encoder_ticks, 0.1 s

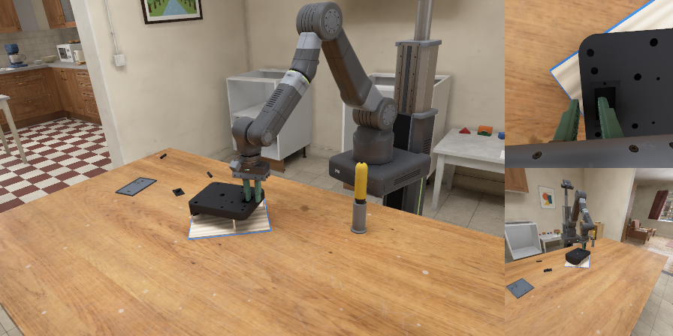R joints -5 48 84 0 48 -30, 585 -23 93, 1 1 -100, 56 -83 0, 24. Torso joints 449. Base. Camera 1079 844 630, -46 -79 -40, -85 53 -8
1996,2592,3006,2049,2590,1708,24,449,0,0,2048

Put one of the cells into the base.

2025,2574,3001,2049,2615,1639,28,449,0,0,2048
